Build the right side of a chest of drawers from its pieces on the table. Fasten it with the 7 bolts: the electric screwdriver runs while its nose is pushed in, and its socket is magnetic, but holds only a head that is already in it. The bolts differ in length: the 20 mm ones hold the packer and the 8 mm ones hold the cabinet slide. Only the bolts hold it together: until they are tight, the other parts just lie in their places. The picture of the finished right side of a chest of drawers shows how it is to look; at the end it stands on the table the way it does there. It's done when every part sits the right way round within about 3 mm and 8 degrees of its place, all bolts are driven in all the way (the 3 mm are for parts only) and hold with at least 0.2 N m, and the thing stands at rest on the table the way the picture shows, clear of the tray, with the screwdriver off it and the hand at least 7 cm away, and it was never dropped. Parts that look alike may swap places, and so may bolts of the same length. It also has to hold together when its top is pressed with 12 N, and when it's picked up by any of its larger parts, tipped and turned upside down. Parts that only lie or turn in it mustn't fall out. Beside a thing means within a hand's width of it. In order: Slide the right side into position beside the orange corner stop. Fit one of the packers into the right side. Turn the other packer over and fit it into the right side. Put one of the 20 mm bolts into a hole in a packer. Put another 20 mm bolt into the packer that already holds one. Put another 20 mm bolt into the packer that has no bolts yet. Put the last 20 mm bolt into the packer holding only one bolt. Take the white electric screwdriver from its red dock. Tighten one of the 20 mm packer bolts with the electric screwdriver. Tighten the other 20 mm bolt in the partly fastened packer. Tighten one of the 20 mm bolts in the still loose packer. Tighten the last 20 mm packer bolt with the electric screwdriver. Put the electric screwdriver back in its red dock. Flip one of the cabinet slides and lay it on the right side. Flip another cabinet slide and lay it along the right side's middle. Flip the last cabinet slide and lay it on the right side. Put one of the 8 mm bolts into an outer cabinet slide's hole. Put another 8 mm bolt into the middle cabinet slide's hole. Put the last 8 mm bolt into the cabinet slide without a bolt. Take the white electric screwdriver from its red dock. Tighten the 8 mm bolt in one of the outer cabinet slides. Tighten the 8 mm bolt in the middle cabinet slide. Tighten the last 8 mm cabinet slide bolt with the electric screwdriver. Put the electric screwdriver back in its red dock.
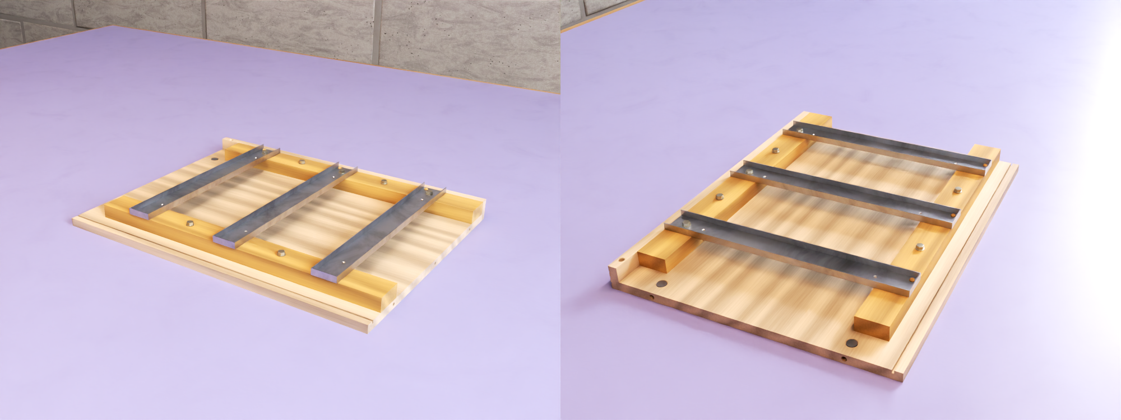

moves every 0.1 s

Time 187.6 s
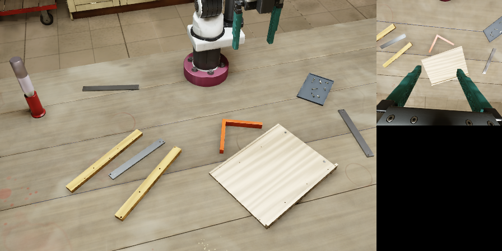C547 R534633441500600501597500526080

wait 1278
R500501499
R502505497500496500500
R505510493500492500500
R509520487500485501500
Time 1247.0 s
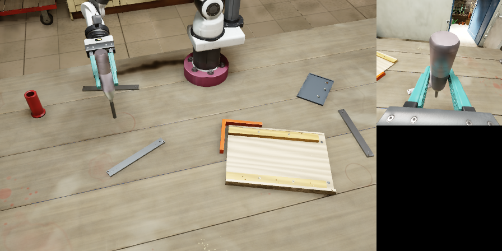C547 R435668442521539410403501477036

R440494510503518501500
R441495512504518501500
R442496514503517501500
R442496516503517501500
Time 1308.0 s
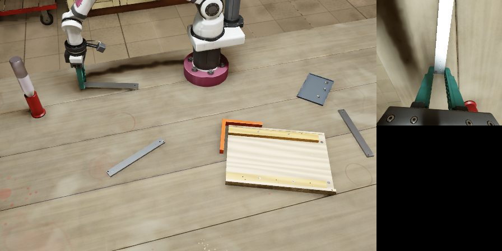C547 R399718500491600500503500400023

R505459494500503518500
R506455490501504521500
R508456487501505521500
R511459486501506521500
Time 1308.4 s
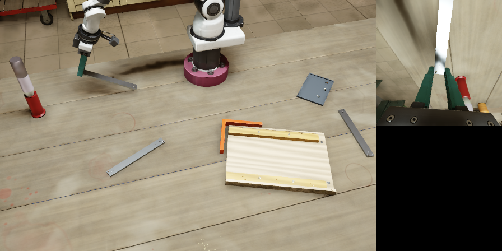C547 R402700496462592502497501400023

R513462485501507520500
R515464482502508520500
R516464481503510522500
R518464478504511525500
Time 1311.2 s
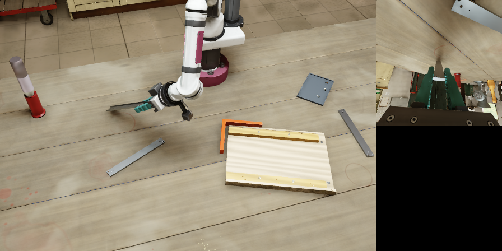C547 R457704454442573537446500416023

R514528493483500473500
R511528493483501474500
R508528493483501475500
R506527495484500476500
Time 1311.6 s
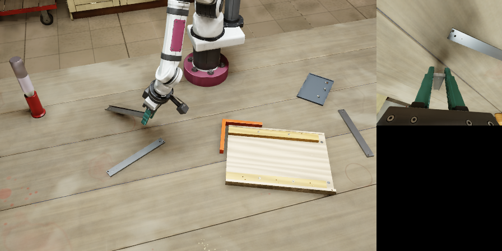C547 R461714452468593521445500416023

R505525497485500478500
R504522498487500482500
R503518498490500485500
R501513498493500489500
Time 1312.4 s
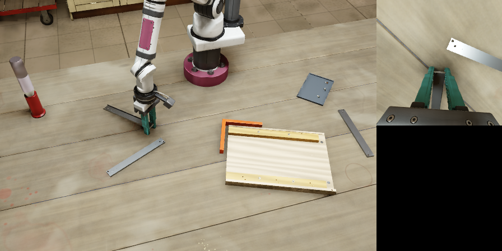C547 R463725451501600499445500416023

hold
R499501499
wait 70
R500500500
R500497500
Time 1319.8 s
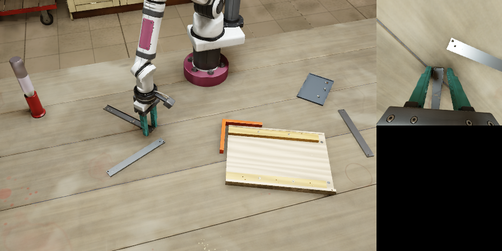C547 R463725451501600499445500416035

R500492499
R499485499
R498481500
R496479502
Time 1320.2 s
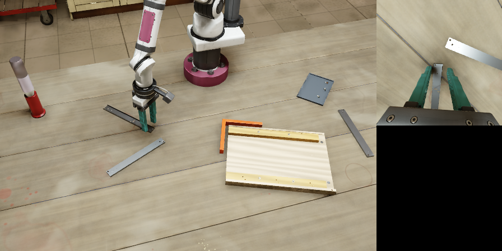C547 R462719451500600499445500416035

R491482506
R482487511
R473494517
R467500522500499500500
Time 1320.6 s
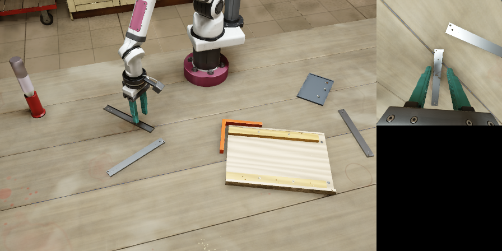C547 R454714456501600499445500416035

R467504524
R473508521
R481509515
R490509508
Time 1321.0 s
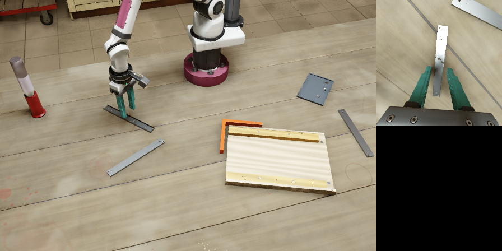C547 R444717463501600499446500416035

R495506503
R498503501
hold
hold
hold
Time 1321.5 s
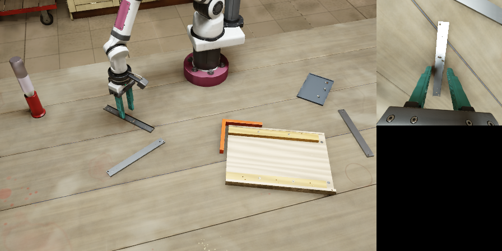C547 R443719464501600499446500416035

hold
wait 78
R500502500
R500506500
R500510500
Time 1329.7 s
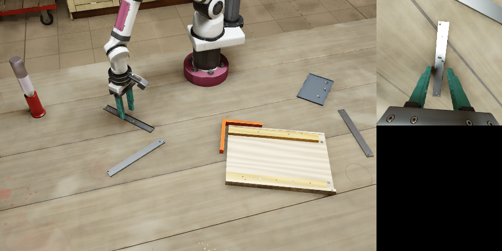C547 R443720464501600499446500416035

R500514500
R500515500
R500511499
R500505499
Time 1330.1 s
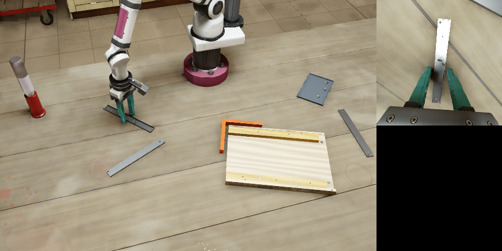C547 R443725464501600499446500416035

hold
hold
R500500500500500500494
hold
hold
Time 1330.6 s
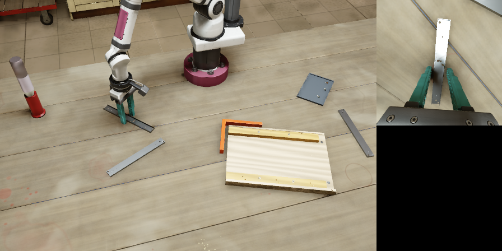C547 R443725464501600499446500416029

hold
R500500500500500500494
hold
R500500500500500500494
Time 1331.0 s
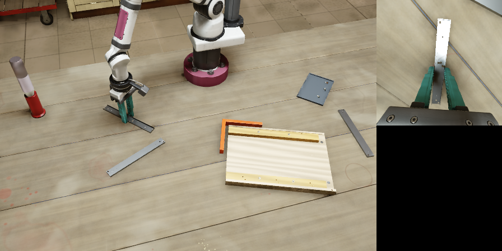C547 R443725464501600499446500416023

hold
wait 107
R500497500
R500493500
R499487500
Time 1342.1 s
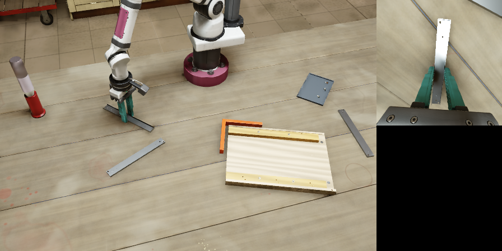C547 R443725464501600499446500416023

R500481500
R502478499500498500500
R505478497500496500500
R512482494501492500500
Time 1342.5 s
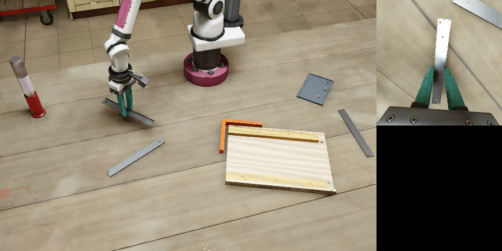C547 R444716463500600499448499414023

R520487491501488500500
R531493487500481499500
R539497483500475499500
R545498481500471499500
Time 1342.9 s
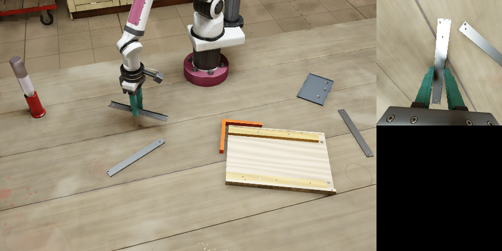C547 R455712458500600500471500404023

R548498479500468499500
R551498478499466498500
R552499478499466498500
R550499478500466498500
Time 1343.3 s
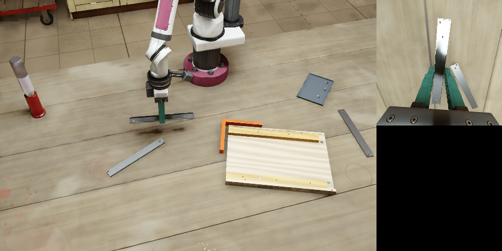C547 R476711449499600500518500402023

R548500478500466499500
R548501477499466499500
R548501476499466498500
R548502475500467498500
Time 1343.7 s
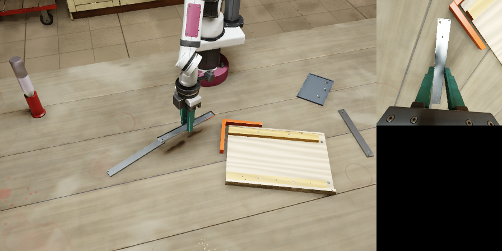C547 R493711442499600500557501418023

R549504476500469498500
R550506478499470499500
R550506478499471499500
R549505479500473498500
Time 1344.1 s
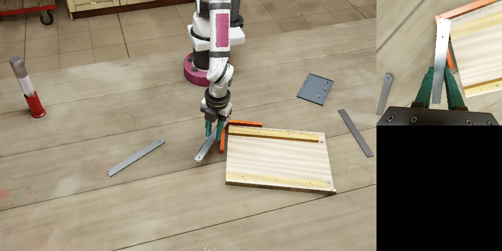C547 R516713431499600500589501454023

R547505480500475498500
R541505483499478499500
R534506487499483499500
R523506492499489499500
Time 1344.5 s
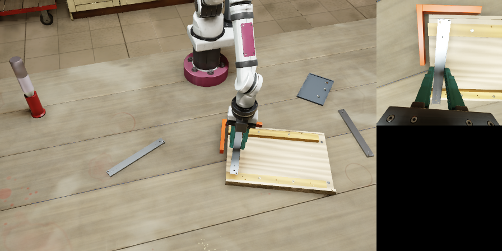C547 R533715425499600501599501484023

R513506496
R505504499500498499500
hold
hold
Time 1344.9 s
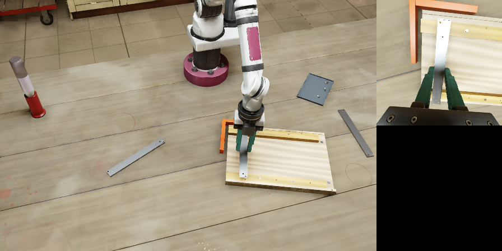C547 R536717424500600500599500489023

hold
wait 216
R501504500
R501509501
R501509501
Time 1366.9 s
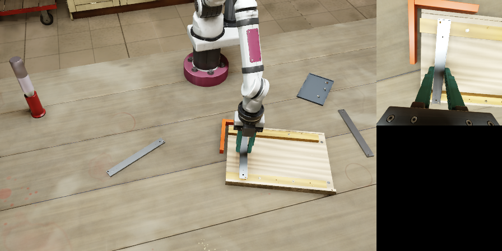C547 R537719424500600500599500489023

hold
R501501500
hold
R500500500
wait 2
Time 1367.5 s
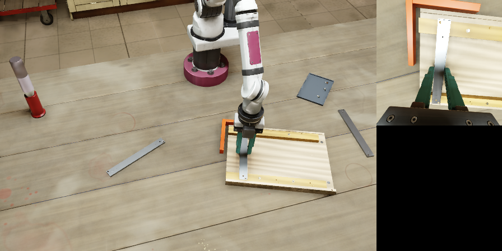C547 R537720424500600500599500489023

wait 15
R500501500
R500503500
R500503500
hold
hold
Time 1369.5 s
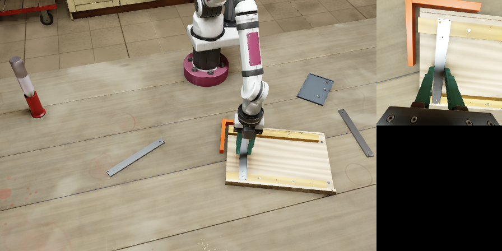C547 R537720424500600500599500489023

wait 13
R500501500500500500514
R500501500500500500507
hold
hold
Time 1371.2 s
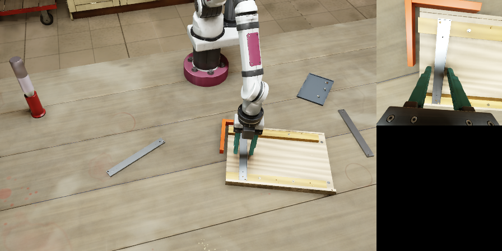C547 R537721424500600501599500489030

hold
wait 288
R500499500
R500497500
R500493500
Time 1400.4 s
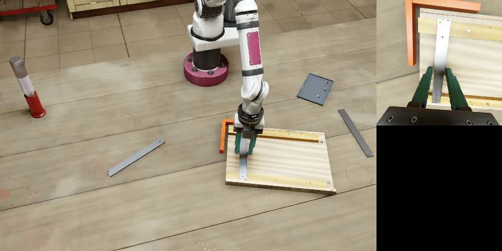C547 R537720424500600501599500489030

R500490500
R499487500
R496486501500501500500
R489488503501503500500
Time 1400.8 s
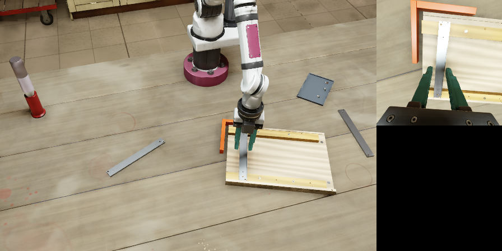C547 R536714425500600500599500487030

R480492505501506500506
R470495509502509501500
R460497511502512501500
R454500514502515501500
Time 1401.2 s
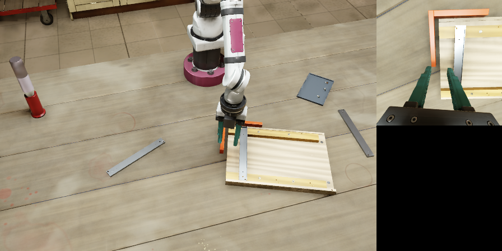C547 R522713428500600502596500474036

R450502515502517500500
R448502515501518501500
R448501515501518501500
R447502514500519501500
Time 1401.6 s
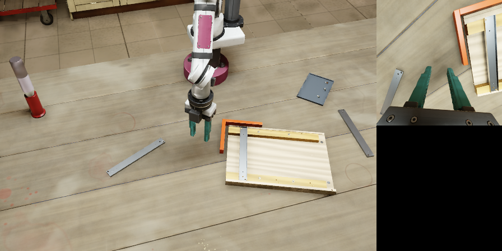C547 R501713434502600503587500450036

R446502513500519501500
R448503512500519502500
R451505509499518502500
R459508507499515502500
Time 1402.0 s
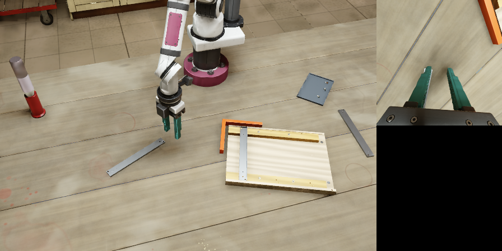C547 R480715438502600501571499429036

R469510505499511502500
R481509502499506502500
R490507501500503501500
R496505500500501501500
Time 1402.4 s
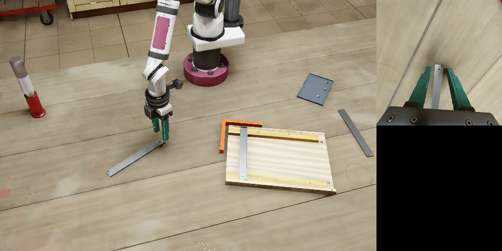C547 R473718439501600501565500424036

hold
hold
hold
hold
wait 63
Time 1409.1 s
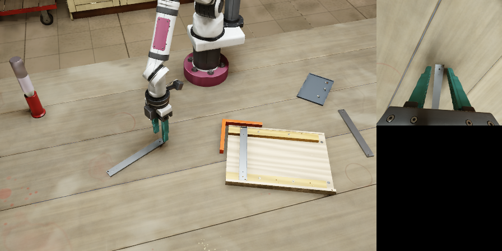C547 R473719439501600500565500424036

R500502500
R500505500
R501509499
R501513499
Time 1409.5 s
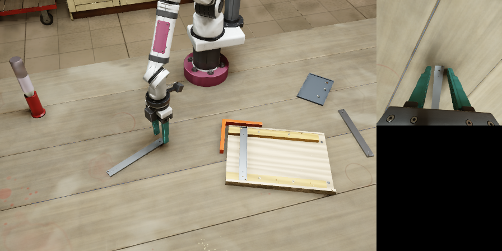C547 R473721439501600501565500424036

R500513500
R500510500
R500507500
R500505500
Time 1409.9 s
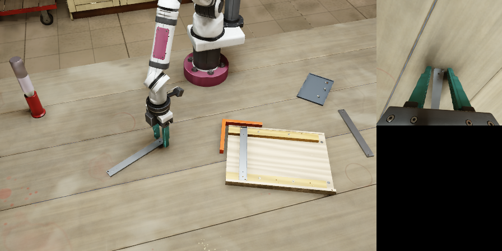C547 R473725439501600500565500424036

hold
hold
R500501500500501500496
hold
hold
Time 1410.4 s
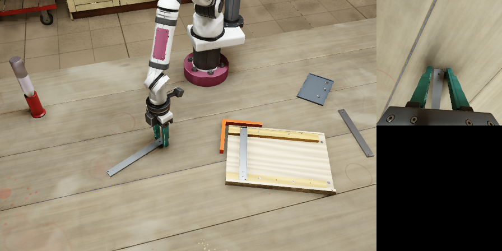C547 R473725439501600500564500423032

R500501500500500500496
hold
R500501500500500500496
hold
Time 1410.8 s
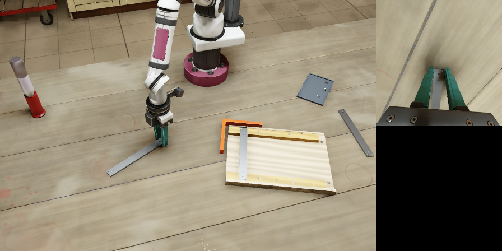C547 R473725439501600500564500423024

R500501500500500500496
hold
R500501500500500500496
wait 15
R499500500
R499497500
R500490500502500498500
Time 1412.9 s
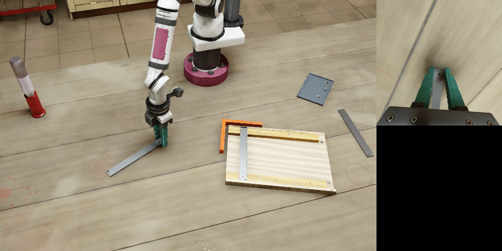C547 R473725439501600500564500423023

R501482499504501495500
R501472496507502491500
R503463493510503488500
R505456490512506484500
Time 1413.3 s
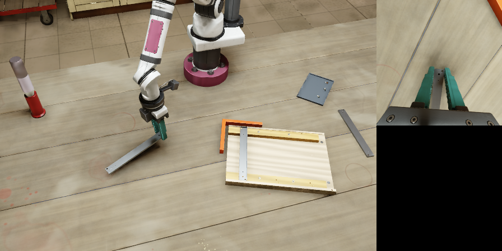C547 R474714437512599510562500422023

R508453486513509481500
R510453481513511479500
R512455478512513479500
R514458475511515478500
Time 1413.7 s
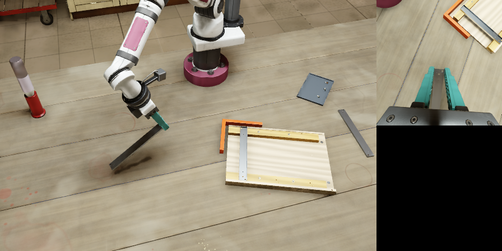C547 R477695430540589523550500413023

R516461473510516477500
R518466472509517477500
R520470471507519477500
R522473470505519476500
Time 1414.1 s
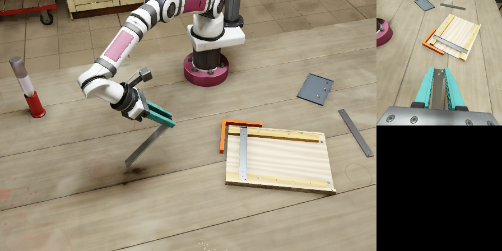C547 R484680419570568520528500404023

R523475470504520476500
R524480471503520476500
R524484472501519476500
R525489472500519476500
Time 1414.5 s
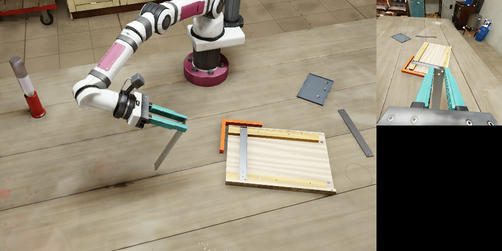C547 R494671408592540501502499400023

R525493472498519476500
R526497474497518476500
R525501477496517476500
R522507481495515475500
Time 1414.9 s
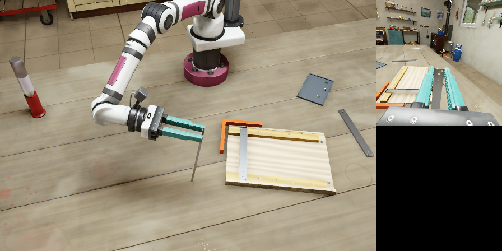C547 R505669397597507477477499403023

R519512483493513475500
R513517488493510479500
R505521493495508485500
R496522499499505495500
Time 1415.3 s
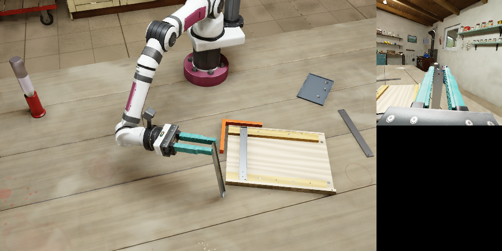C547 R510675392590476464463499407023

R488521504503503506500
R483522508508501517500
R480522510511500524500
R479522510512500527500
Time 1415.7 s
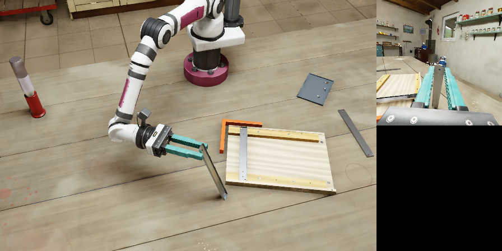C547 R503683395592494461461501408023

R478523510512500528500
R479524510512500528500
R480525509512499528500
R481526508512500528500
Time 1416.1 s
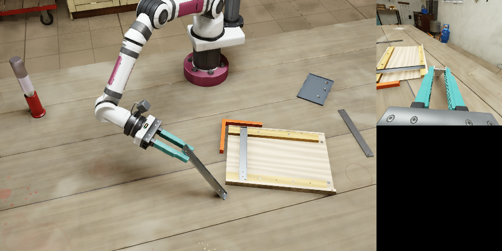C547 R494692398586535463461500408023

R482526508512500528500
R484527507512500528500
R486528507512500528500
R487528507512500528500
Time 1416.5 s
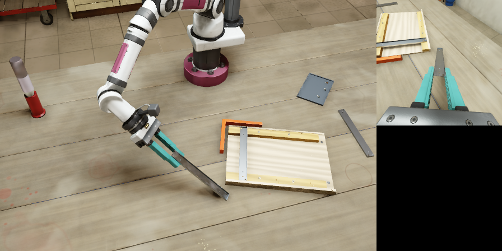C547 R488703401567569472461500408023

R488528506512500529500
R489527505512500528500
R490527504512500527500
R492527502511500525500
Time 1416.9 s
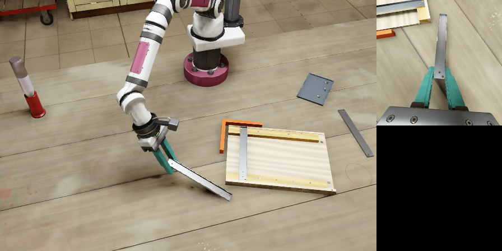C547 R483714404536592485461501408023

R495525501510500524500
R496522501508500520500
R497517501506500517500
R498513500504500512500
